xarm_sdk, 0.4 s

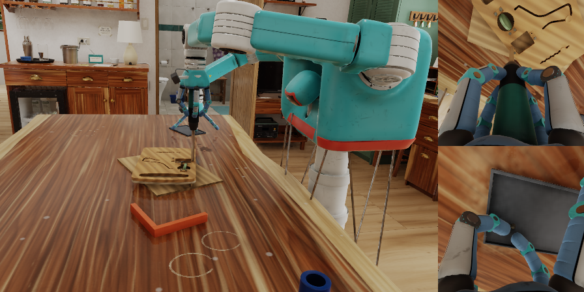R 393 -501 770, -1 0 -100, 1 -100 0, 7, tips 0 -10 111, 96 0 109, 0 10 111, -96 0 108. L 424 -56 947, 0 1 -100, 100 9 1, 24, tips 0 19 122, 17 0 122, 0 -19 123, -21 0 123. Base. Camera 477 953 1166, -12 -95 -30, -99 12 5
right.set_servo_cartesian([392.9, -501.4, 770.0, -179.8, 0.3, 0.8])
right.set_gripper_position(47)
right.move_thumb(0.0, -10.5, 110.9)
right.move_index(95.9, 0.0, 108.9)
right.move_middle(0.0, 9.9, 110.6)
right.move_ring(-96.2, 0.0, 108.5)
left.set_servo_cartesian([424.4, -56.5, 946.7, 179.7, -0.4, 95.0])
left.set_gripper_position(164)
left.move_thumb(0.0, 18.6, 122.4)
left.move_index(16.9, 0.0, 122.4)
left.move_middle(0.0, -19.1, 123.1)
left.move_ring(-21.3, 0.0, 122.8)
base.move(0.0, 0.0, 0.0)

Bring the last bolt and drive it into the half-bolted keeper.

right.set_servo_cartesian([392.0, -501.2, 761.3, -179.9, 0.2, 0.8])
right.move_thumb(0.0, -10.6, 110.9)
right.move_index(95.6, 0.0, 109.0)
right.move_middle(0.0, 9.5, 110.5)
right.move_ring(-96.3, 0.0, 108.4)
left.set_servo_cartesian([423.9, -56.5, 948.0, 179.7, -0.4, 95.0])
left.set_gripper_position(62)
left.move_thumb(-2.0, -9.3, 103.4)
left.move_index(-16.1, 1.0, 97.4)
left.move_middle(-7.0, 18.9, 94.1)
left.move_ring(18.6, 1.0, 91.8)
base.move(0.2, 0.0, 0.0)
